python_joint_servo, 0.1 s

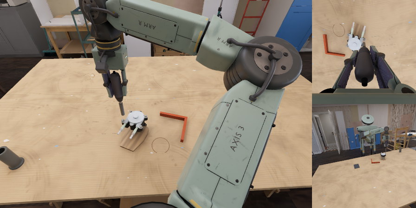R joints 44 116 -73 103 -61 99 -107, 654 109 236, 0 1 -100, 14 99 1, 31. Torso joints 581. Base. Camera 239 -3 556, 73 -3 -68, -4 -100 0
arm.servo_j([0.773, 2.020, -1.269, 1.798, -1.059, 1.732, -1.863])
arm.gripper.move(0.031)
torso.move(0.581)
base.move(0.000, 0.000, 0.000)

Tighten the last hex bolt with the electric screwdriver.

arm.servo_j([0.776, 2.020, -1.266, 1.808, -1.058, 1.730, -1.856])
arm.gripper.move(0.015)
